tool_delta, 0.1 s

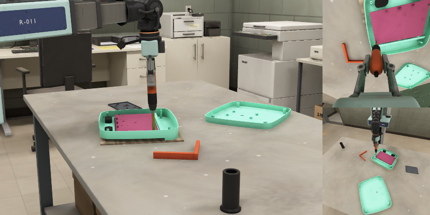R -35 269 1503, 3 100 5, 3 -5 100, 30. Base. Camera 473, 0 23 97, 100 1 0

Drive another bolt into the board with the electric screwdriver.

R500500501500501500490 B500500500
